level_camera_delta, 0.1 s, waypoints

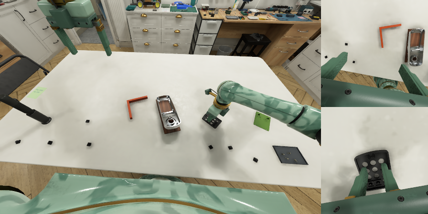R 285 529 292, 3 100 -4, 75 0 67, 30. L -233 187 357, 0 100 0, 100 0 -7, 110. Base. Camera 1310, 0 82 57, 100 0 0

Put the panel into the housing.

R500504500500500500500 L499500500500500500500 B500500500
